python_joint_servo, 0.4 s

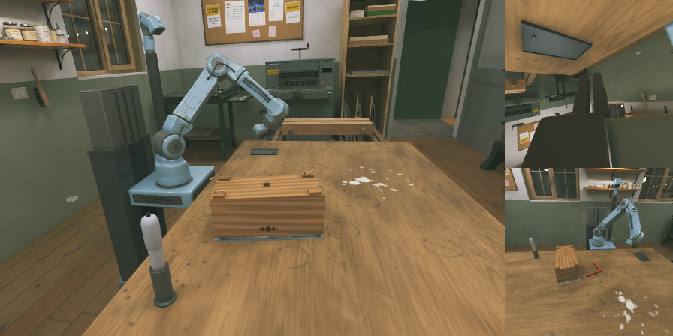R joints -52 38 -40 104 24 98 -2, 426 282 118, -46 40 -79, -65 -76 0, 6. Torso joints 404. Base. Camera 661 -1092 479, -20 91 -35, 98 19 -5
arm.servo_j([-0.912, 0.664, -0.700, 1.823, 0.418, 1.702, -0.040])
arm.gripper.move(0.006)
torso.move(0.404)
base.move(0.000, 0.000, 0.000)

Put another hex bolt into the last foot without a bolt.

arm.servo_j([-0.875, 0.549, -0.792, 1.778, 0.182, 1.696, -0.052])
arm.gripper.move(0.000)
